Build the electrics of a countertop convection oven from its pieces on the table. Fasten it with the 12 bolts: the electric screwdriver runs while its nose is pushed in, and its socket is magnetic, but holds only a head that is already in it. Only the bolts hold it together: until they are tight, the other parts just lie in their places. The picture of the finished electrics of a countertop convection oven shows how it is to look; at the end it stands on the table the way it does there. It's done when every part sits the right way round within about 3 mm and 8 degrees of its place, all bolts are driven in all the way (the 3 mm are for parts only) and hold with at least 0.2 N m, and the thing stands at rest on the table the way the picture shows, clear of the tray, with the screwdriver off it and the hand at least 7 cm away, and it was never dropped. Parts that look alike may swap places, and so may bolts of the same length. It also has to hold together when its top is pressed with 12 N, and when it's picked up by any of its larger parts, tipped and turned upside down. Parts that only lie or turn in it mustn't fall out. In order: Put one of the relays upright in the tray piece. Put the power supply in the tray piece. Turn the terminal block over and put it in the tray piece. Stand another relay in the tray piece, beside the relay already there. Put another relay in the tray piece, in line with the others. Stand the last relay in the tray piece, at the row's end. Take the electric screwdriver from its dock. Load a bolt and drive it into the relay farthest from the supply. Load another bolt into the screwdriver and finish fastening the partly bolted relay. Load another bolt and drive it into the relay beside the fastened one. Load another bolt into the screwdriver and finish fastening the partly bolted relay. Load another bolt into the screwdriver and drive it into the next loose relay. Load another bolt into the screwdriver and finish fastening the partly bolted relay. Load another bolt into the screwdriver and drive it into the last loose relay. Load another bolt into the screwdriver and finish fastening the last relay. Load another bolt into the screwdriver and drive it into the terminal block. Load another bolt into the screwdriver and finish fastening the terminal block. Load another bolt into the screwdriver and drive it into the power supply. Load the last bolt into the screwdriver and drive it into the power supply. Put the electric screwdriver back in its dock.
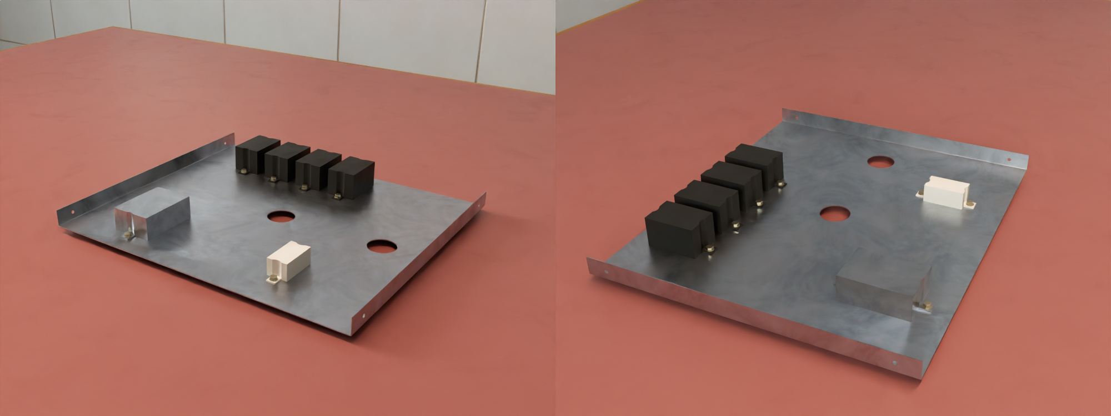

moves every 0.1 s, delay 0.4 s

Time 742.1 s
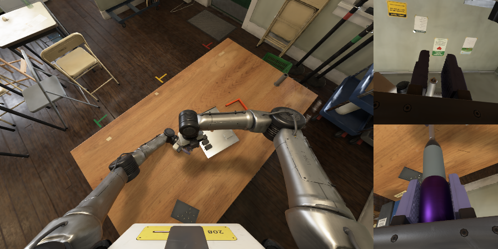C569 R507649279510596474593500537036e584603288 L508700279581507442558500582020e432647253 E500569

hold
hold
hold
hold
hold
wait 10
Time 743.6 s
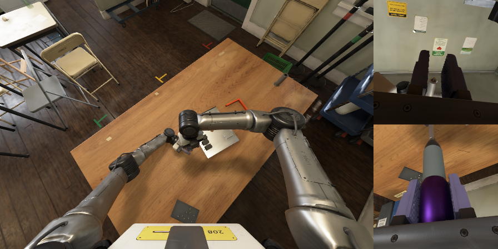C569 R507649279510596474593500537036e584603288 L508700279581507442558500582020e432647253 E500569

hold
hold
hold
hold
hold
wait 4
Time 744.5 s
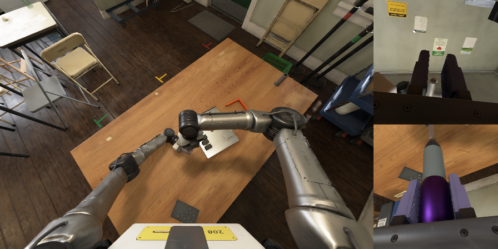C569 R507649279510596474593500537036e584603288 L508700279581507442558500582020e432647253 E500569

hold
hold
hold
hold
hold
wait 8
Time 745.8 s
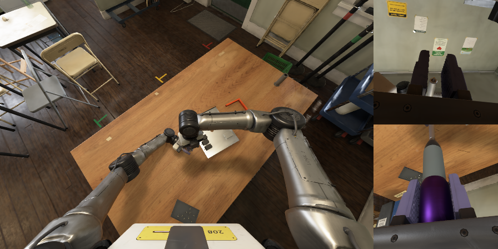C569 R507649279510596474593500537036e584603288 L508700279581507442558500582020e432647253 E500569

hold
hold
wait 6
L500500500500500500488
hold
L501500500
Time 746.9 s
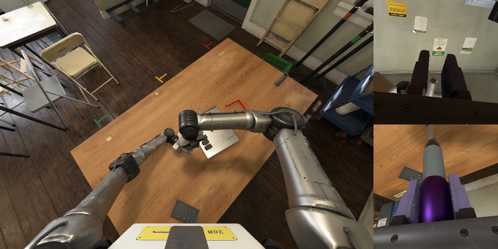C569 R507649279510596474593500537036e584603288 L508700279581507442558500582020e432647253 E500569

L501499500
hold
hold
hold
hold
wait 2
